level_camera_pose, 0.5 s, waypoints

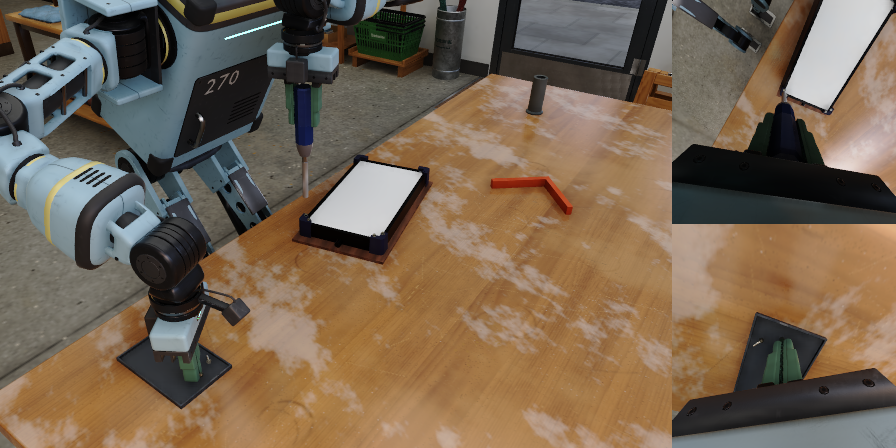R -208 630 581, 0 100 0, -6 0 -100, 2. L -57 399 952, -2 100 0, 97 2 -25, 30. Base. Camera 645, 0 55 84, 100 0 0
R448657395500600500494500400002 L486600488498600500597502475030 B500500500

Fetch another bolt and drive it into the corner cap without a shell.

R454647405503600507502507400000 L493592495497600496598503482000
